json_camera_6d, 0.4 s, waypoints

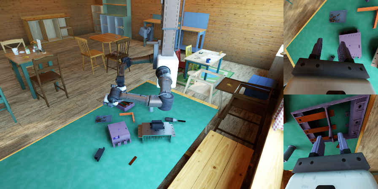R -204 2 1712, -1 85 52, -75 -35 56, 40. L -243 65 1231, -42 36 83, 89 33 30, 46. Base. Camera 1024, 0 -85 -53
{"right": {"position": [-0.204, 0.002, 1.712], "rotation": [-0.660, 0.387, -0.644, -0.751, -0.350, 0.560], "gripper": 0.040}, "left": {"position": [-0.243, 0.065, 1.231], "rotation": [0.168, -0.869, 0.465, 0.893, 0.334, 0.301], "gripper": 0.046}, "base": [0.000, 0.000, 0.000]}

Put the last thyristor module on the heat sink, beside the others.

{"right": {"position": [-0.204, 0.002, 1.712], "rotation": [-0.661, 0.386, -0.644, -0.750, -0.349, 0.561], "gripper": 0.040}, "left": {"position": [-0.275, 0.106, 1.205], "rotation": [-0.369, -0.856, 0.361, 0.833, -0.133, 0.538], "gripper": 0.046}, "base": [0.000, 0.000, 0.000]}
